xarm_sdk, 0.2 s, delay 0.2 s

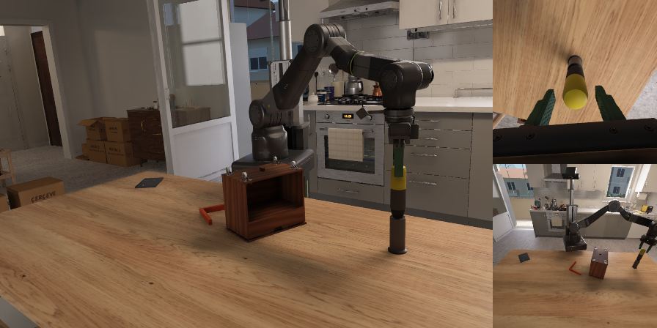R 499 550 225, 0 0 -100, -99 -17 0, 58. Base. Camera 1569 683 503, -86 -45 -23, -45 89 -7
arm.set_servo_cartesian([499.4, 550.4, 224.8, 179.9, 0.1, -80.2])
arm.set_gripper_position(449)
base.move(0.0, 0.0, 0.0)

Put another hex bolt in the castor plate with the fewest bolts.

arm.set_servo_cartesian([481.7, 505.0, 280.2, 176.8, 0.1, -92.3])
arm.set_gripper_position(171)
base.move(-0.1, -0.2, 0.0)
